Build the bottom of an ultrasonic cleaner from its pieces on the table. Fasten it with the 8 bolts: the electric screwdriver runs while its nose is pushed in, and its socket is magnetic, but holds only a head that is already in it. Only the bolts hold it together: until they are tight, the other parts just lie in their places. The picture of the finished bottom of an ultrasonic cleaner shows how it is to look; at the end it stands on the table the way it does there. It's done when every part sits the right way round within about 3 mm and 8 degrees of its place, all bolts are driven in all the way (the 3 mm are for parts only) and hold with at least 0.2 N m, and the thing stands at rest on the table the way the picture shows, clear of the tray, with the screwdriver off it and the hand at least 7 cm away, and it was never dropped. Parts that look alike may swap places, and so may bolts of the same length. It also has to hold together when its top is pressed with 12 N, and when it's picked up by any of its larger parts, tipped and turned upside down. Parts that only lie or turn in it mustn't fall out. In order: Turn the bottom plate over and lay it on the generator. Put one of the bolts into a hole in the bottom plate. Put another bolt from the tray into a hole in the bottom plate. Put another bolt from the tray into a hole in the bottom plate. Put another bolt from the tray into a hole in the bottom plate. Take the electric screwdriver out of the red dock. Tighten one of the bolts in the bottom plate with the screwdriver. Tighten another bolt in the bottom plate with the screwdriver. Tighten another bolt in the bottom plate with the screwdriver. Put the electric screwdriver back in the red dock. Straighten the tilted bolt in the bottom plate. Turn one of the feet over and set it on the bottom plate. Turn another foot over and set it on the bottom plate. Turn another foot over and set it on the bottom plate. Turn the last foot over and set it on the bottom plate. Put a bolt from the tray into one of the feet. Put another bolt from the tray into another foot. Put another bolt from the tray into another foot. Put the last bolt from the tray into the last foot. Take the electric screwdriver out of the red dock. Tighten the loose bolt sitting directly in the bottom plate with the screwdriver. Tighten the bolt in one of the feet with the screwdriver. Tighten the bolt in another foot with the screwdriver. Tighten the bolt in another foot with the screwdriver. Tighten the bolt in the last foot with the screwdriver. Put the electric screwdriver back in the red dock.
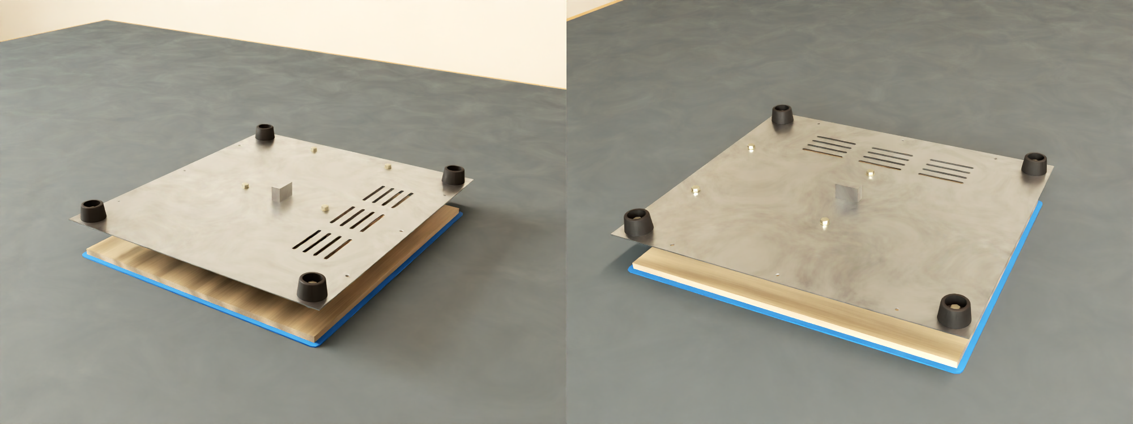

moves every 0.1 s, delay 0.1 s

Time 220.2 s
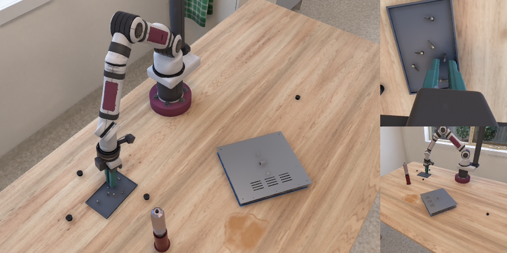C550 R435739393490599488433503574013

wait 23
R500501500500499500500
R500505501500497500500
R500507501500497500500
R500508501
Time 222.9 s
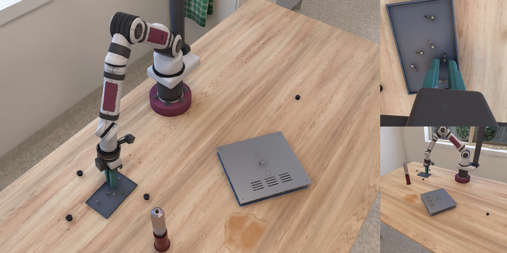C550 R435740393491599487431503573013

R500505500
R500503500
hold
R500501500500500500487
hold
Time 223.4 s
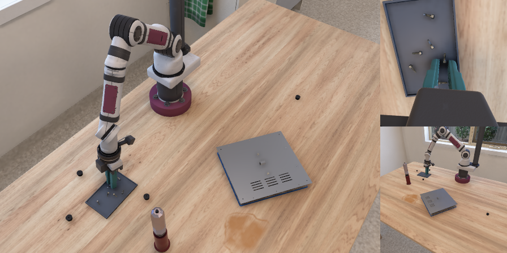C550 R435741393491599487431503572013

hold
hold
hold
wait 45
R503495501501500499500
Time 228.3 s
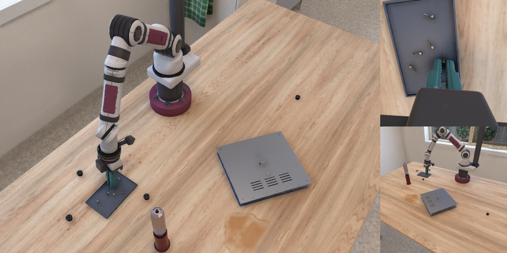C550 R435741393490599487431503572006

R508487501502500498500
R521484501504501496500
R536486501506502493500
R547488503507502490500
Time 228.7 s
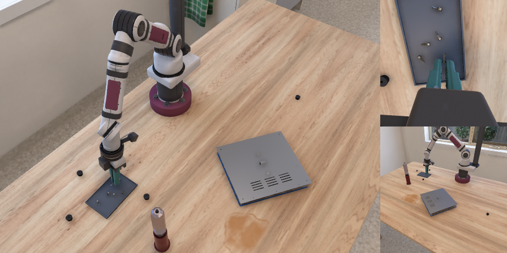C550 R441737393494599491432502573006

R552488505508502489500
R554488506509502488500
R555489506509502487500
R556489505508502487500
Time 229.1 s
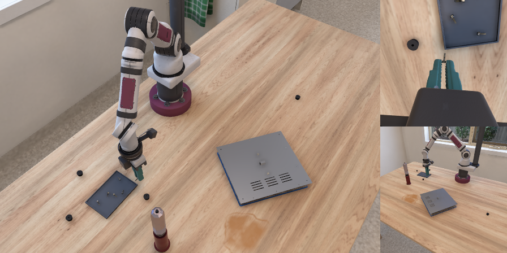C550 R462731395508600502434504575006

R556489506508502487500
R555490506508502487500
R555491505509502487500
R556492505509501487500
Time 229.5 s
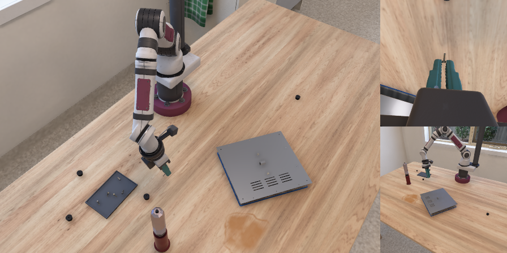C550 R487727397526596514437506578006

R556492505509501487500
R557492505508502487500
R557493506508502487500
R556493505509502487500
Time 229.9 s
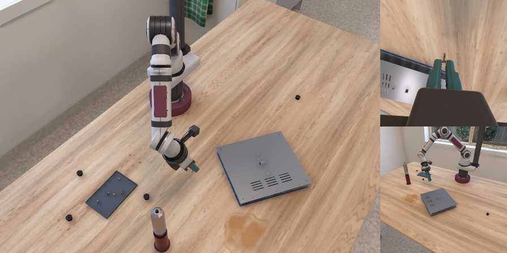C550 R506724399540589523439506579006

R556493504509502487500
R556494504509502487500
R556495505508502487500
R556496505508502487500
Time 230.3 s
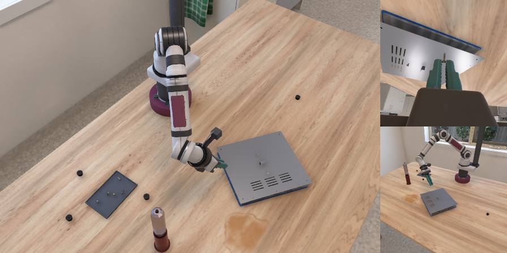C550 R529722400554577533442506581006

R556497506508502487500
R555499506508502487500
R556500505508503487500
R556501504508503488500
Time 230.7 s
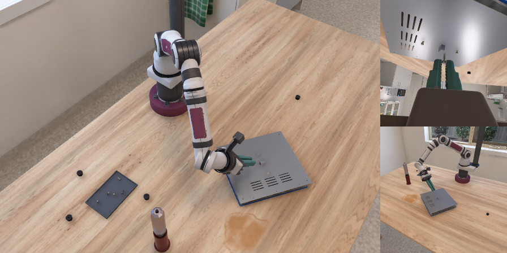C550 R551721402566563540444506583006

R556502503508503488500
R555505504508503488500
R554508506508503488500
R551510508508503489500
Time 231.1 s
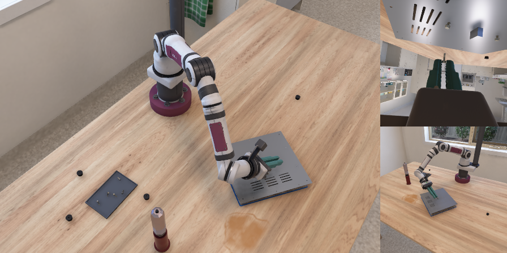C550 R574723404576547545447505585006

R545512508507503490500
R531514506504502493500
R515515503502502496500
R504511500
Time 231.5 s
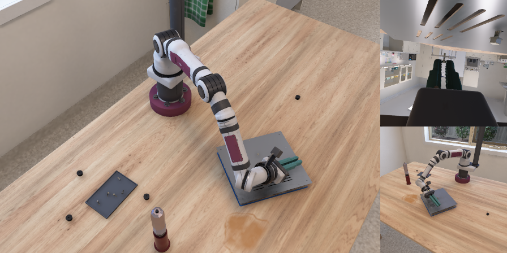C550 R589728407581534547449504586006

R501505500
hold
hold
hold
hold
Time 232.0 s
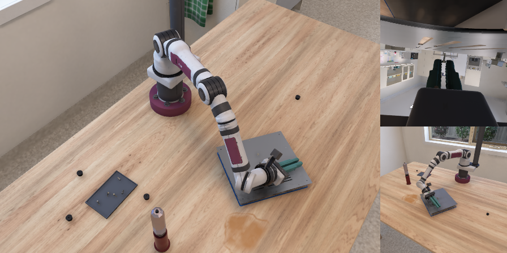C550 R590730407582533546450504586006

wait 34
R500501499
R500502499
R500502500
R500502500
R500502500
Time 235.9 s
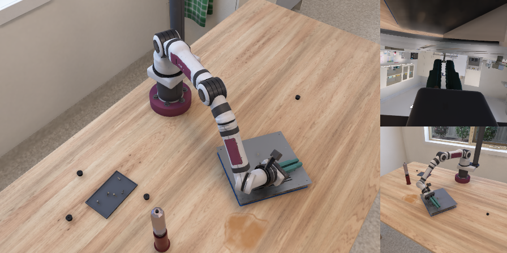C550 R590730407582533546450504586006

R500502500
R500502500
R500502500
R500502500
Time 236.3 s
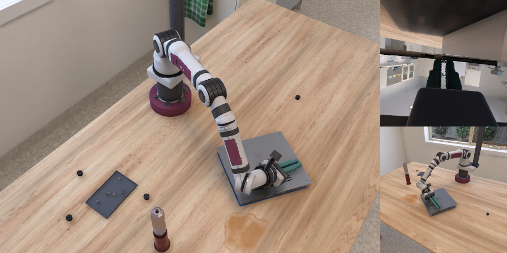C550 R590731407582533546450504586006

hold
R500501500
R500501500
R500502500
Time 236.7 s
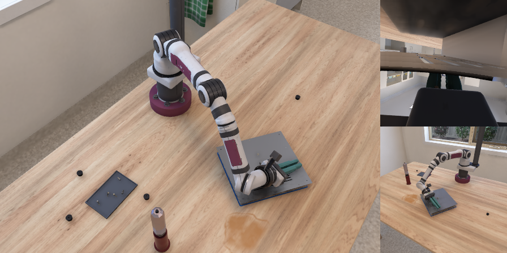C550 R590732407582533546450504586006

hold
R500501500
R500501500
R500502500
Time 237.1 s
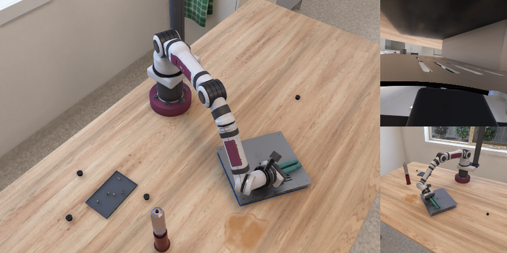C550 R590732407582533546450504586006

R500502500
hold
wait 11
R500502501
hold
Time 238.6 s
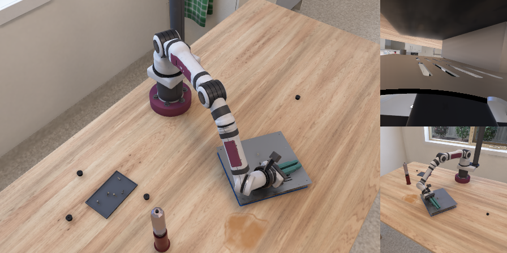C550 R590733407582533546450504586006

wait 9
R500501501500500500514
R500501501500500500507
hold
hold
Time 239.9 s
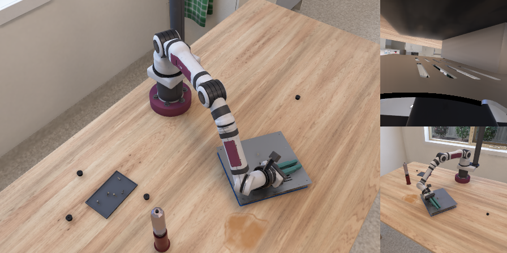C550 R590733407583533546450504587017

hold
hold
hold
hold
hold
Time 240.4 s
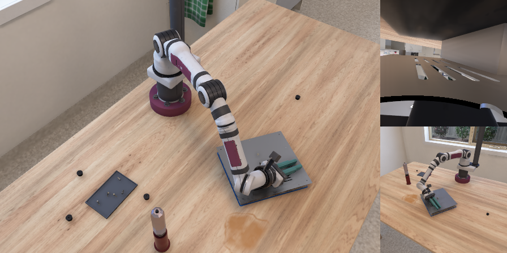C550 R590733407582533546450504587013

hold
hold
hold
hold
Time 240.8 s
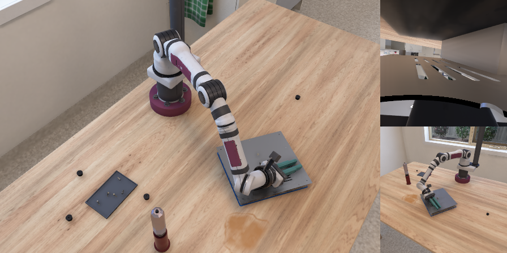C550 R590733407582533546450504587013

hold
hold
hold
hold
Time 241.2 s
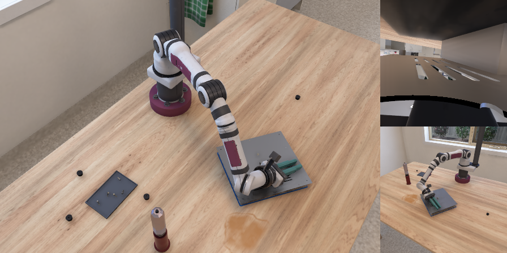C550 R590733407582533546450504587013

hold
hold
hold
hold
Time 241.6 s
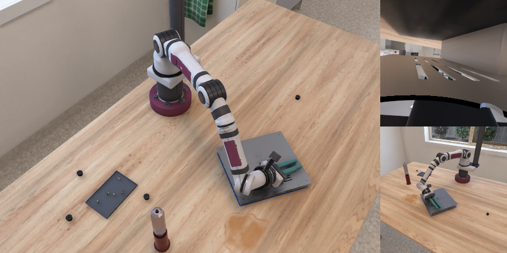C550 R590733407582533546450504587013

hold
hold
hold
hold
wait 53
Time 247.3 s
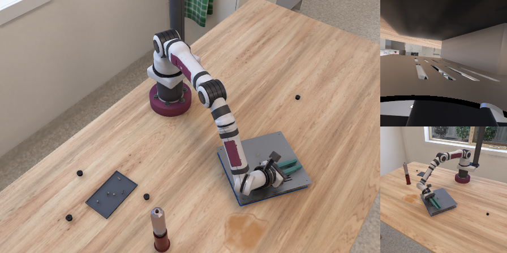C550 R590733407582533546450504587013

hold
hold
hold
hold
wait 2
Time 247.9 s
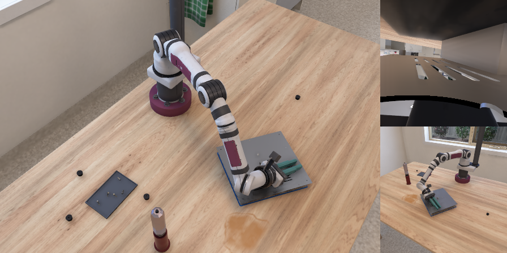C550 R590733407582533546450504587013

hold
hold
hold
hold
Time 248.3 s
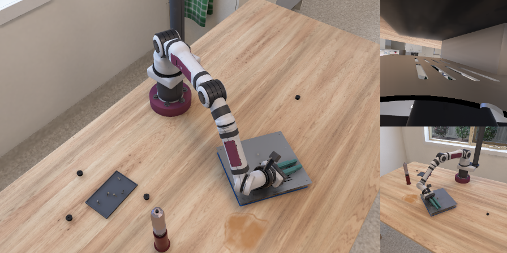C550 R590733407582533546450504587013

hold
hold
hold
hold
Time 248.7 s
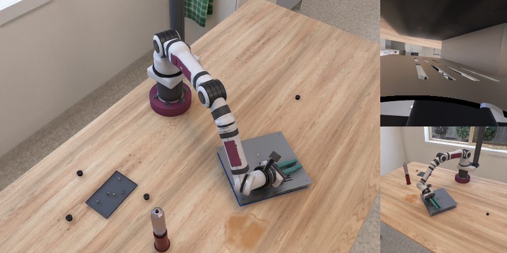C550 R590733407582533546450504587013

hold
hold
hold
hold
hold
